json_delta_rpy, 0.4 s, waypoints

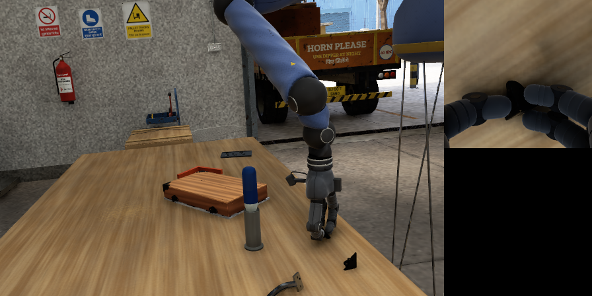R 568 13 766, -1 -1 -100, -78 -63 1, 12, tips 0 -19 157, 15 15 159, -15 16 159. Base. Camera 1111 776 1222, -35 -91 -23, -92 37 -8

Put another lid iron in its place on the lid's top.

{"arm": {"position": {"x": -0.1, "y": -20.4, "z": 31.1}, "rotation": {"roll": -0.5, "pitch": -1.3, "yaw": -2.9}, "grip": 0.00, "thumb": {"thumb_x": 0.0, "thumb_y": 3.7, "thumb_z": -0.8}, "index": {"index_x": 0.0, "index_y": -3.5, "index_z": -0.9}, "middle": {"middle_x": 0.0, "middle_y": -3.6, "middle_z": -0.7}}, "base": {"forward": -0.1, "left": 0.1, "turn_left": 0.0}}
